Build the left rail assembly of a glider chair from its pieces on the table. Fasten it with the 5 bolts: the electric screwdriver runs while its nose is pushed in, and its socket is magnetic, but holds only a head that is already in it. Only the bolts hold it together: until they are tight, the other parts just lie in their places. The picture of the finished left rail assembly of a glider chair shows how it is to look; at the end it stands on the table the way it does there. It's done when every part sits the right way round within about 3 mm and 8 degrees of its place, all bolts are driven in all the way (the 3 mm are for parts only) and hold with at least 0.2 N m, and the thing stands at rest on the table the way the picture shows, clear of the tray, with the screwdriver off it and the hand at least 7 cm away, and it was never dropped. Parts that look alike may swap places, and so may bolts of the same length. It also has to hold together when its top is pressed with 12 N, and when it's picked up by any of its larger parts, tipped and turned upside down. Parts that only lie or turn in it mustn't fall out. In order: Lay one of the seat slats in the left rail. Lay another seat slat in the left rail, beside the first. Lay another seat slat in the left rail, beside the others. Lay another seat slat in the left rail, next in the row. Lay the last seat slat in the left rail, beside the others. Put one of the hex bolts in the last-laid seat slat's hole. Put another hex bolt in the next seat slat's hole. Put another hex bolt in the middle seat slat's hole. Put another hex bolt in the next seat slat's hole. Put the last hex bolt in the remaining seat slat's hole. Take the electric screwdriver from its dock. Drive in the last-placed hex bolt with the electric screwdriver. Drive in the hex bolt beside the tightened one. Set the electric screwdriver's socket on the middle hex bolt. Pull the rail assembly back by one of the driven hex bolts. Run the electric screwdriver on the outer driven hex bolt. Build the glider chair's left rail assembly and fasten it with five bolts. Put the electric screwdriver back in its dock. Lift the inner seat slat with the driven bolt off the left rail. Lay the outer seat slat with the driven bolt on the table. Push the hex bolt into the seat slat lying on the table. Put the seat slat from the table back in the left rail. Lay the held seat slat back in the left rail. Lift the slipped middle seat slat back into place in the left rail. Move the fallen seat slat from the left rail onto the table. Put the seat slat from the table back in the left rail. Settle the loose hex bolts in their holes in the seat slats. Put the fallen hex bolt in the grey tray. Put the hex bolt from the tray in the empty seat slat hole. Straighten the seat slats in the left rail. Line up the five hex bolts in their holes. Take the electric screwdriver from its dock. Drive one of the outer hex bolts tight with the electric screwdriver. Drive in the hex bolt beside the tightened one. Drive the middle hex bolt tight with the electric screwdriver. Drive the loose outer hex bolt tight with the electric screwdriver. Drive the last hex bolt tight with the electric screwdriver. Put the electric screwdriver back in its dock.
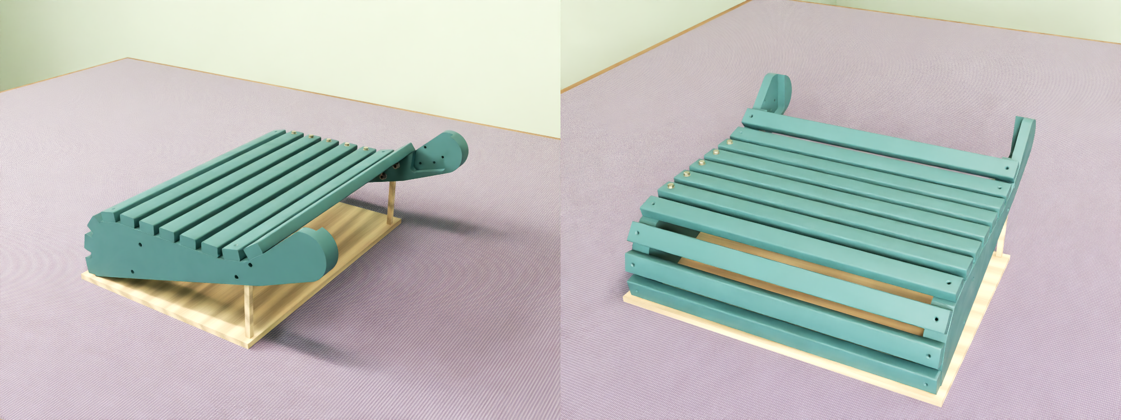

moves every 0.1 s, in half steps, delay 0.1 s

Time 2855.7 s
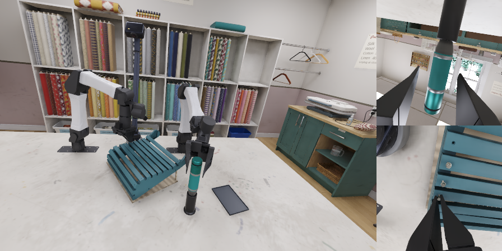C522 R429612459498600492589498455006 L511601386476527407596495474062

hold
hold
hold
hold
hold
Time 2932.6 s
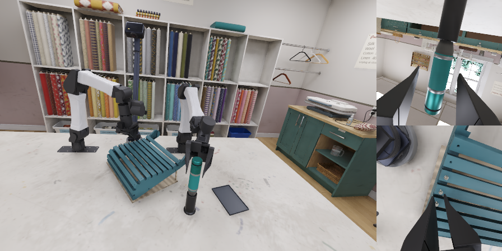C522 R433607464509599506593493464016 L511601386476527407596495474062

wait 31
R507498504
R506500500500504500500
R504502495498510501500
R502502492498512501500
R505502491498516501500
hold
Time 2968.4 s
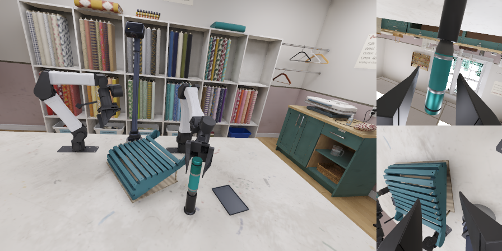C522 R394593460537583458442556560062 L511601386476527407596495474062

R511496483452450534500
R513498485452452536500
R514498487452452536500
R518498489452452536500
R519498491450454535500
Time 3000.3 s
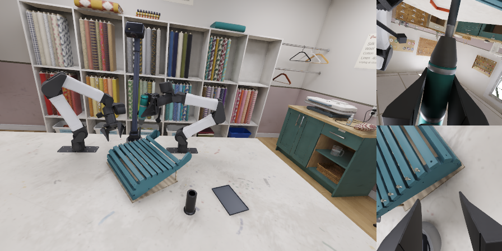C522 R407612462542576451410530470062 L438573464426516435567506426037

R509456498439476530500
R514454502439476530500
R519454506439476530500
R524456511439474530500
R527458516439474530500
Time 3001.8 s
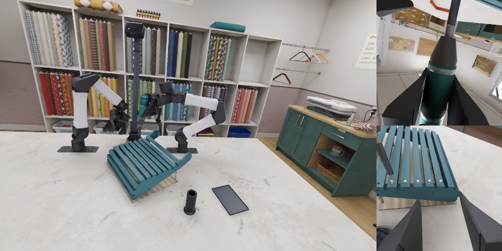C522 R413602467538543418424464446062 L438573464426516435567506426037

hold
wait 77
L491452502500500521500
L482444511495508517500
L477442516491512516500
L472446517492512514500
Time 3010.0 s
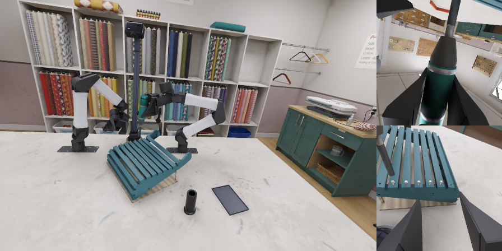C522 R413602467538543418424464446062 L438574464426517435566505425037

L473448515494510515500
L474450509495506515500
L476450505497502518500
L476450503499502518500
L478452504499500518500
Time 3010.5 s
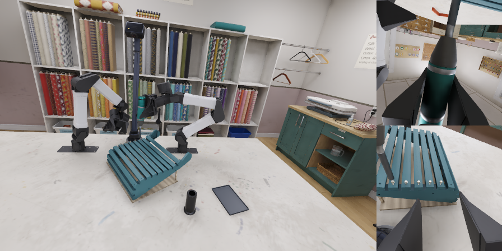C522 R413602467538543418424464446062 L436576466424520438563498422037

L479456502499500516500
L481460501499500516500
L484464497502498515500
L487464496501496517500
L488460497501496517500
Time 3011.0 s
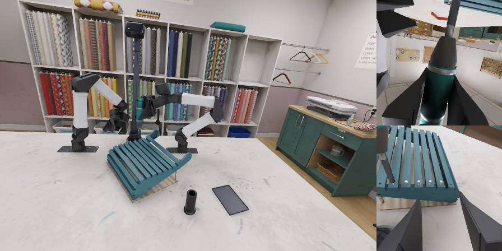C522 R413602467538543418424464446062 L434578466425522438563495422037

hold
hold
hold
hold
hold
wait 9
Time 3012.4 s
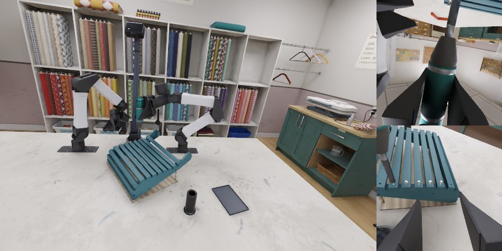C522 R413602467538543418424464446062 L434578466425523438563495422037

hold
hold
hold
hold
hold
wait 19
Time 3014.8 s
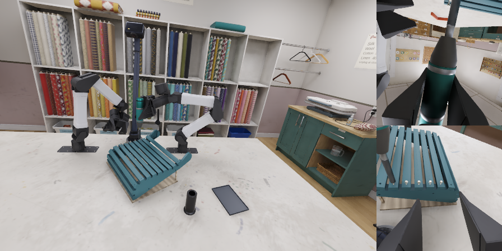C522 R413602467538543418424464446062 L434578466425523438563495422037

L492454498502496521500
L495444496503496526500
L499434496502496530500
L499426496502496534500
L499422496
L499426498501494534500
L494432498
L494436498500492529500
L494436498500492527500
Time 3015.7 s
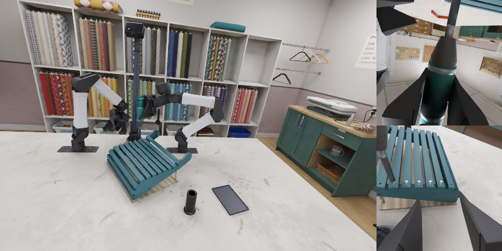C522 R413602467538543418424464446062 L435577466425521438563496422037

hold
L493438496
L491440495
hold
L489442495501494525500
L488444497
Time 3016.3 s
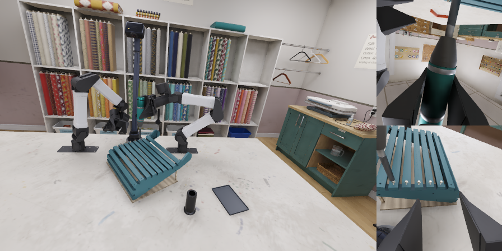C522 R413602467538543418424464446062 L435577466425521437564495423037

L488452497502494521500
L486458498501496519500
L486466498502496515500
L485468500502498515500
hold
hold
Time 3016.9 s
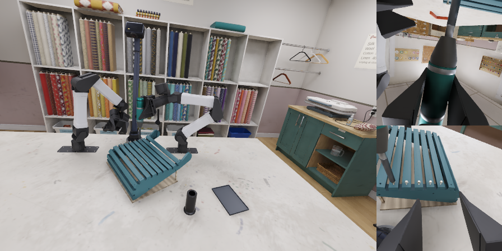C522 R413602467538543418424464446062 L434578466426522437564493423037

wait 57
L490460499
L494450498501498523500
L499438498504496528500
L501426496505496533500
L502414492506496537500
L505408489509494540500
L506408487511494541500
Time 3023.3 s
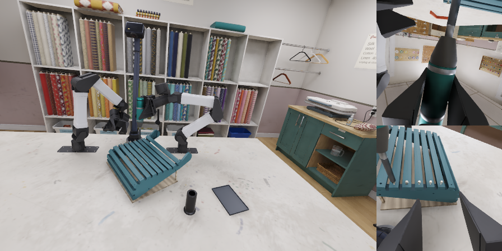C522 R413602467538543418424464445062 L435578466426521437564494423037

L503410488513492539500
L502414486513492539500
L499418489514492537500
L499422489
L500426492511494534500
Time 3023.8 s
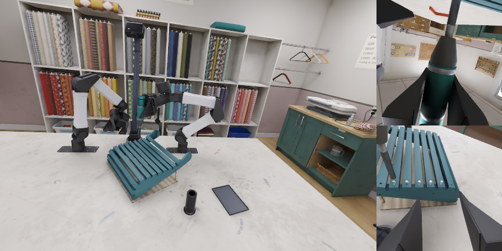C522 R413602467538543418424464445062 L436575464427520435566501425037

hold
hold
L497424497
hold
hold
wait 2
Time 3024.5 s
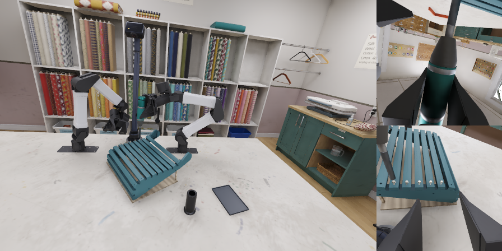C522 R413602467538543418424464445062 L436576464427521435567503426037

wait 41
L494428498500498527500
L489436501496500522500
L487442502494500519500
L485444502493500517500
L484446499
L484446499
L485444495496496522500
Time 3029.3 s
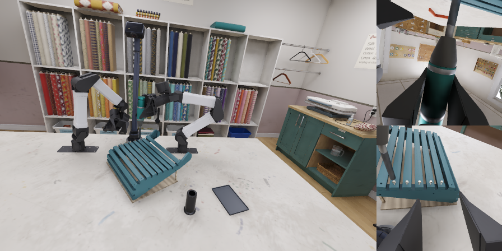C522 R413602467539543418424464445062 L436576464427522436566500425037

L487444496498496522500
L487446496498494522500
L487452496499494518500
L484458497499496516500
L484464497500496515500
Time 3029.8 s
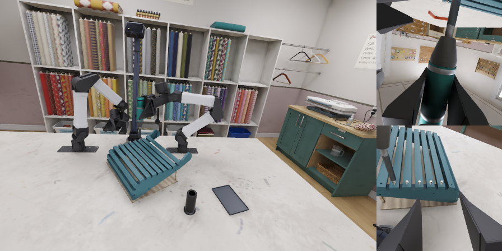C522 R413602467539543418424464445062 L435577465427523436566497425037

L486466498
L488462499501496517500
hold
hold
hold
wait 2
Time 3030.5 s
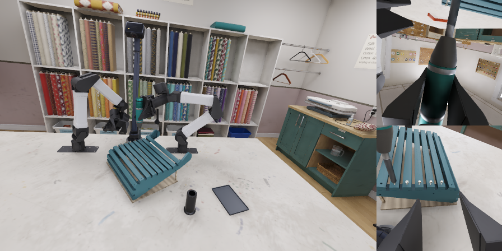C522 R413602467539543418424464445062 L434579465427525436565496425037

hold
hold
hold
hold
hold
hold
hold
hold
hold
hold
hold
L490460497
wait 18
L493452496502496521500
L495440496502496528500
L497432495501496532500
L497424495502496534500
L497424497
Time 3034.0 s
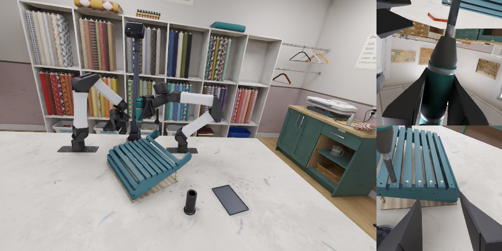C522 R413602467539543418425464445062 L434578465428525436566496425037

L495428496501494532500
L492434500500494529500
L492436500
hold
L490438497
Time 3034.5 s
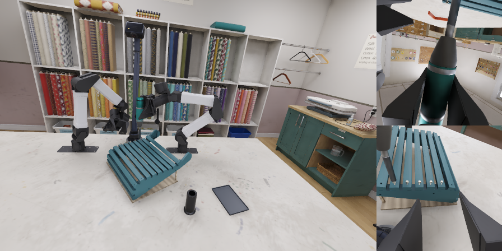C522 R413602467539543418425464445062 L435577465427523436566497425037

L491440495500492527500
hold
L489442495
L488442497501494525500
L487448496500494523500
L487454496500494521500
L487460496499496516500
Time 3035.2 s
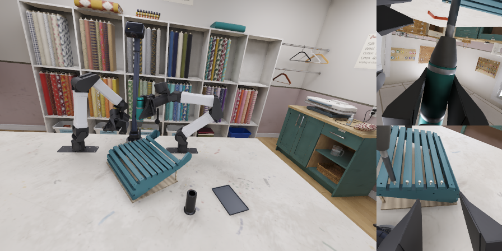C522 R413602467539543418425464445062 L435577465427523435566496425037

L486466498500496515500
L486466498
hold
hold
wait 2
L490462497
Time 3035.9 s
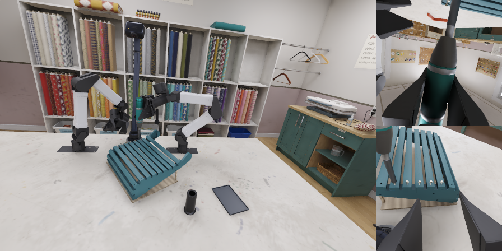C522 R413602467539543418425464445062 L434579465428524435566495425037

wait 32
L490458497
L493448496501496523500
L497438495502496528500
L497430495503496532500
L497426495502496534500
L497428497501494534500
L494432498500494529500
hold
L492438498498492527500
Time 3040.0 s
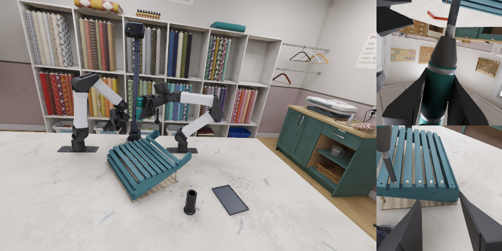C522 R413601467539543418425464445062 L435578465428523435566496425037

L490438497
L490440497
hold
L489442495
L489442495
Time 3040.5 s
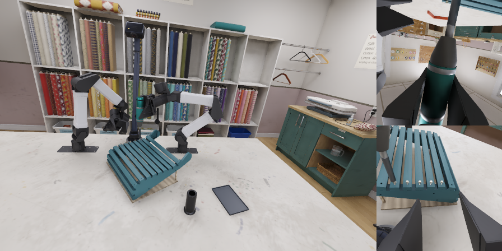C522 R413601467539543418425464445062 L435577466428523435566495425037

L487444494501494525500
L487450496500494521500
L487458496501494519500
L486464498502496515500
L486466498502496515500
L488464497
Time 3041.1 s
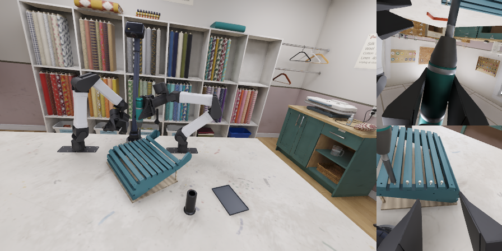C522 R413601467539543418425464445062 L434579466428524434566493425037

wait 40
L492458498503496520500
L495444496503496526500
L499436496504496530500
L502432492505494533500
L505430489508494536500
L508430488510492536500
L508434488510492536500
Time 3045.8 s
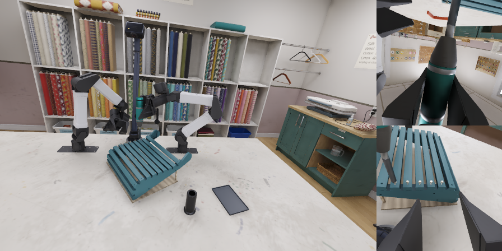C522 R413601468539543418425464445062 L435577465428523434567495426037

L508436488512492537500
L507436490511492534500
L505436489511494534500
L505438491509494532500
hold
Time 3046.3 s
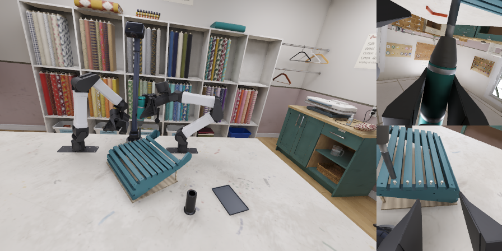C522 R413601468539543418425464445062 L437576464429521433569502428037

hold
hold
hold
hold
L497440497504496528500
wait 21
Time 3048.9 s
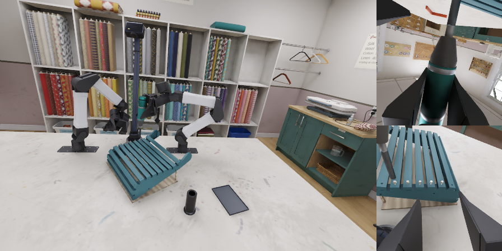C522 R413601468539543418425464445062 L437576464429521433570504428037

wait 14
L495442496503496526500
L490444499499494525500
L487448500498494522500
L487450500
L486452498498492520500
L487452496
L487452494500492521500
L487450494
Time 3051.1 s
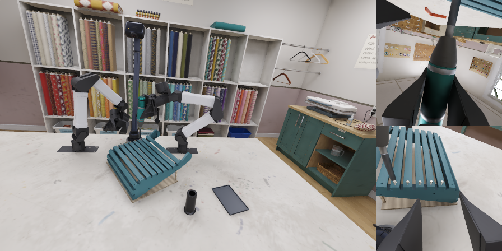C522 R413601468539543418425464445062 L436577464430522432570501428037

L487452494500494521500
L487456496501494519500
L487462496499494516500
L485468495500496515500
L485468495500496515500
